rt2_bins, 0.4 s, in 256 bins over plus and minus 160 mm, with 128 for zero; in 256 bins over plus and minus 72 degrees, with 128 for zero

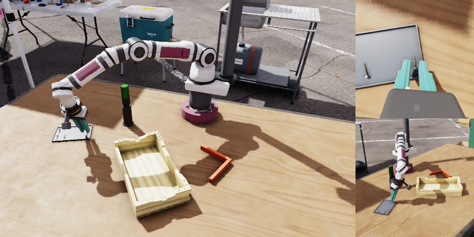R 319 -400 38, -36 -7 -93, -19 98 -1, 12. Camera 1044 201 688, -79 -23 -56, -29 96 2

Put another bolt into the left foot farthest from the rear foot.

0 128 129 122 128 128 127 216
